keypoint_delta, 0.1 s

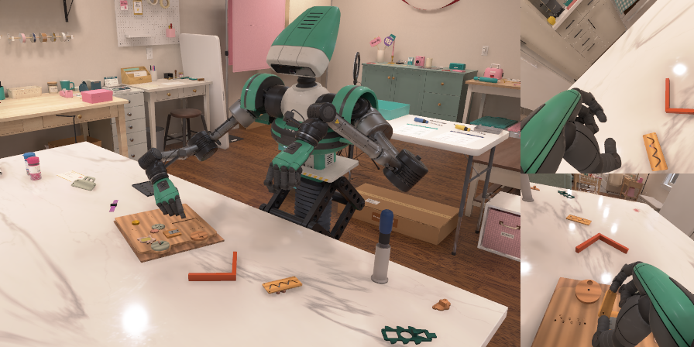R -238 637 1362, 40 92 4, 27 -7 -96, 23, tips 16 21 106, 17 72 107, 6 45 62, -10 43 56, -22 42 51. L 66 436 1080, 0 100 0, 78 0 62, 14, tips 17 -26 107, 17 -68 108, 6 -43 74, -10 -40 66, -21 -39 60. Base. Camera 713, 1 34 94, 100 -2 0

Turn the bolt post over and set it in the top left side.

R517507501453513481452517512t501507498i501492498m500500501r500500500l500500500 L500500500496500498503500504t500500500i501500500m500500500r500500500l500500499
